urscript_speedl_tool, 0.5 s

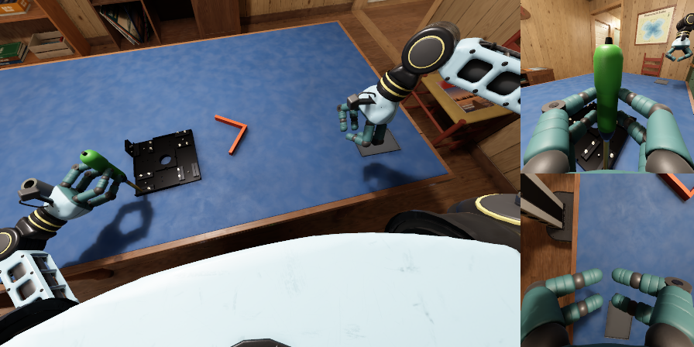R 224 418 312, -25 97 -8, -33 0 95, 9, tips 19 -13 109, 19 13 109, -19 13 109, -19 -13 109. L -377 444 224, 62 -1 78, 78 0 -62, 22, tips 19 19 130, 19 -19 130, -19 -19 131, -19 19 130. Base. Camera 1369, 0 90 44, 100 0 0

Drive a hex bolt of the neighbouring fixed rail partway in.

speedl(in_tool([0.000, 0.001, 0.000, 0.00, 0.00, 0.00]), a=5) # right
rq_move(234) # right
set_thumb([0.000, 0.000, 0.000]) # right
set_index([0.000, 0.000, 0.000]) # right
set_middle([0.000, 0.000, 0.000]) # right
set_ring([0.000, 0.000, 0.000]) # right
speedl(in_tool([0.030, 0.001, 0.003, 0.00, 0.00, 0.00]), a=5) # left
rq_move(239) # left
set_thumb([0.000, 0.000, 0.000]) # left
set_index([0.000, 0.000, 0.000]) # left
set_middle([0.000, 0.000, 0.000]) # left
set_ring([0.000, 0.000, 0.000]) # left
set_base([0.000, 0.000, 0.000])
